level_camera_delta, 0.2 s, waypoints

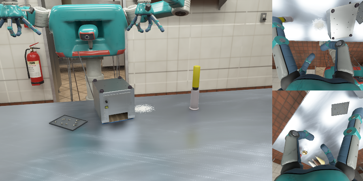R -518 82 972, 0 100 0, 14 0 -99, 28, tips 0 -21 111, 95 0 110, 0 21 111, -94 0 110. L 37 83 1051, 0 100 0, -59 0 -80, 24, tips 0 18 111, 96 0 109, 0 -19 111, -96 0 109. Base. Camera 1229, -1 33 94, 100 2 0

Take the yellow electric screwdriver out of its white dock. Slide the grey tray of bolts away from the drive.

R500500500t500500500i501500499m500500500r497500497 L500500500500500500514t500512509i495500505m500489509r505500504 B500500500
